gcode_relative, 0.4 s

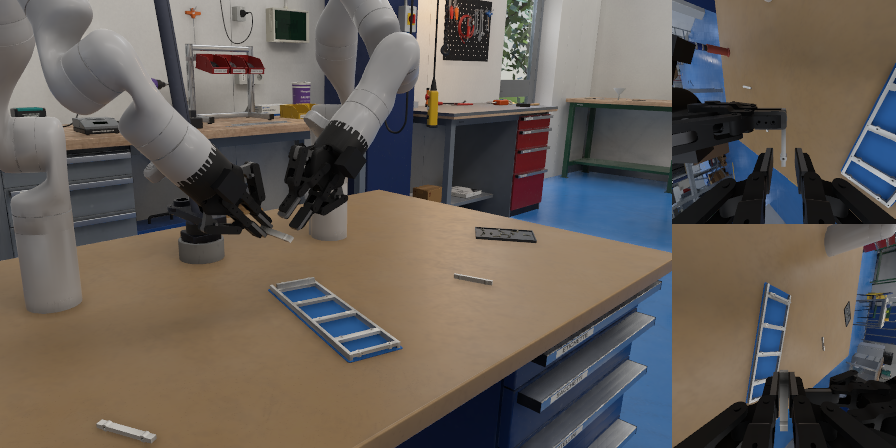R 403 -121 187, 0 71 -71, 0 71 71, 9. L 439 -71 205, 0 -71 -71, 0 71 -71, 24. Camera 1093 -584 408, -71 65 -26, 67 74 1

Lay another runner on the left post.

T1 G91 G1 X0.0 Y0.0 Z0.0 A0.0 B0.0 C0.0 S0.0
T2 G91 G1 X1.3 Y-4.9 Z-5.3
